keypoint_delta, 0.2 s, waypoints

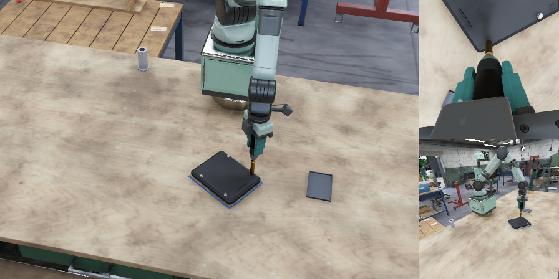R 175 1098 1111, 1 100 0, -43 1 90, 33. Camera 1249, 2 69 72, 100 -3 0

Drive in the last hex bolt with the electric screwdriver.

R498485502483500531511499473
